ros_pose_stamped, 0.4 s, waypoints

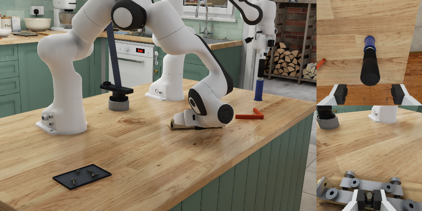R 434 -17 813, -79 51 -33, 53 85 3, 11. L 430 666 1015, 0 0 -100, 5 100 0, 62. Camera 1260 -1361 1295, -58 77 -27, 79 61 3
right_pose: {position: {x: 0.4344, y: -0.0169, z: 0.8130}, orientation: {x: -0.217, y: -0.787, z: -0.171, w: 0.551}}
right_gripper: {position: 0.0107}
left_pose: {position: {x: 0.4300, y: 0.6659, z: 1.0148}, orientation: {x: -0.026, y: -1.000, z: 0.002, w: 0.002}}
left_gripper: {position: 0.0618}

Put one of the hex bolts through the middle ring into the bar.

right_pose: {position: {x: 0.4337, y: -0.0166, z: 0.8123}, orientation: {x: -0.217, y: -0.787, z: -0.171, w: 0.551}}
right_gripper: {position: 0.0247}
left_pose: {position: {x: 0.4300, y: 0.6661, z: 1.0152}, orientation: {x: -0.025, y: -1.000, z: 0.000, w: 0.002}}
